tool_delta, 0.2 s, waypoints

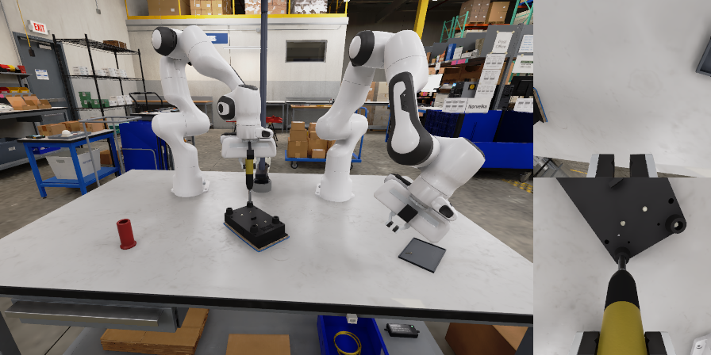R -64 272 889, 0 100 0, -99 0 -11, 30. L 373 374 625, -48 87 13, 66 46 -60, 10. Camera 487, 0 34 94, 100 -1 0

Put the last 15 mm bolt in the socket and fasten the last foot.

R499501505500500500471 L529529500483513542500
